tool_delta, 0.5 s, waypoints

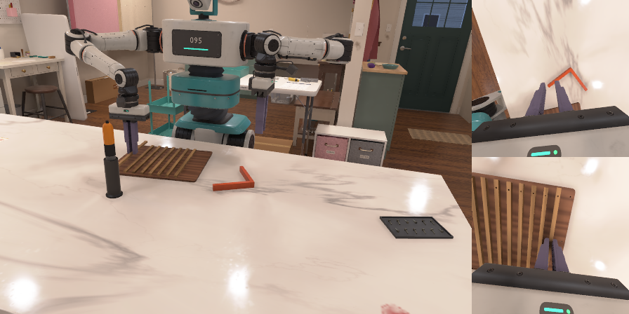R -356 458 1193, 0 100 1, -99 0 15, 9. L 90 326 1086, -2 100 2, -27 2 -96, 25. Base. Camera 495, 1 37 93, 100 -4 0

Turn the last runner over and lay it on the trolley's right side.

R500500510501500500491 L504499500498503502500 B499500500
